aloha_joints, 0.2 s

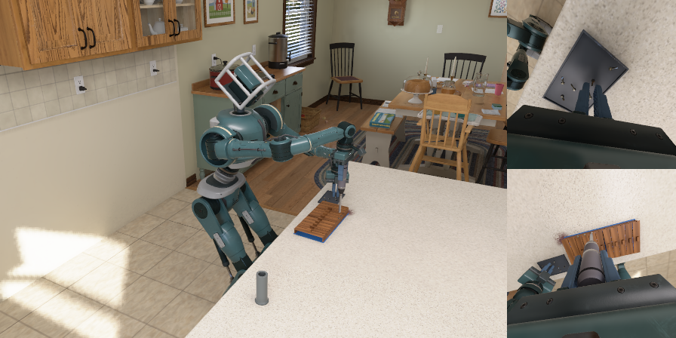R joints 99 5 -87 61 -84 97 61, 535 6 239, 0 0 -100, -6 -100 0, 33. L joints 38 43 -43 104 -124 103 158, 436 242 27, 0 0 -100, 90 43 0, 9. Torso joints 342. Base. Camera 1035 -1652 985, -45 80 -39, 87 49 0
[0.664, 0.745, -0.755, 1.821, -2.157, 1.796, 2.752, 0.09, 1.728, 0.079, -1.522, 1.068, -1.464, 1.700, 1.060, 0.30, 0.342, 0.000, 0.000, 0.000]

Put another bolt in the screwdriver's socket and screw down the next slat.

[0.646, 0.741, -0.758, 1.813, -2.173, 1.778, 2.772, 0.09, 1.729, 0.079, -1.521, 1.069, -1.464, 1.701, 1.061, 0.00, 0.342, 0.000, 0.000, 0.000]
